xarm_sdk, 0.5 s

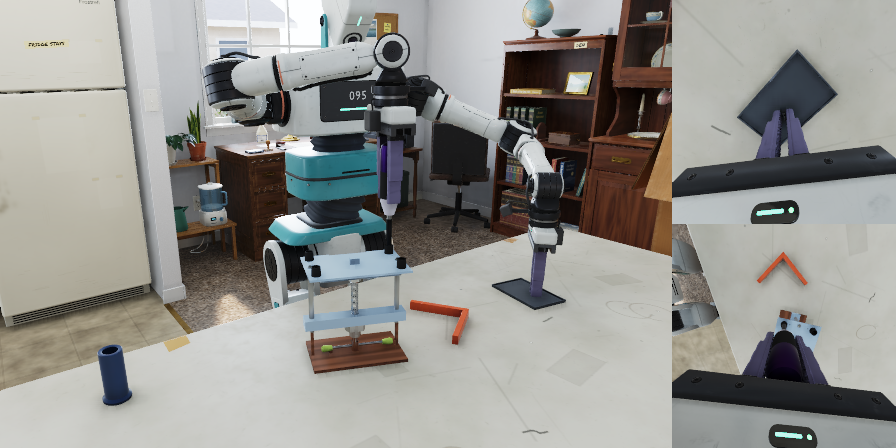R 484 -123 307, 0 0 -100, 98 -20 0, 37. L 488 301 16, 0 0 -100, -75 66 0, 10. Base. Camera 1287 -646 542, -85 43 -29, 46 89 -2
right.set_servo_cartesian([484.2, -123.3, 307.0, 179.8, 0.1, 78.7])
right.set_gripper_position(245)
left.set_servo_cartesian([487.8, 301.1, 15.6, -180.0, -0.1, -131.3])
left.set_gripper_position(67)
base.move(0.0, 0.0, 0.0)

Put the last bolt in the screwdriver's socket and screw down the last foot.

right.set_servo_cartesian([484.3, -123.3, 301.3, 180.1, 0.0, 78.7])
right.set_gripper_position(180)
left.set_servo_cartesian([494.5, 309.0, 14.6, -180.0, -0.2, -131.3])
base.move(-0.1, 0.0, 0.0)
